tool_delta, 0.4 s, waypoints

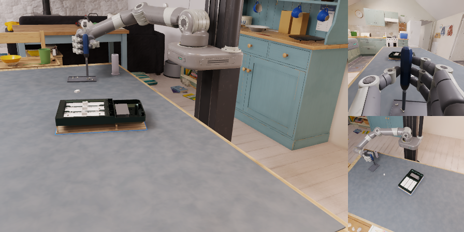R -444 311 1690, 27 3 -96, -96 0 -27, 21, tips 0 -24 175, 30 20 178, 0 20 178, -30 20 178. Base. Camera 490, 2 37 93, 100 -5 0

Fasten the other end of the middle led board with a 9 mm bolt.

R510500500499499500485t500518493i500490496m500490497r500490497 B500500500
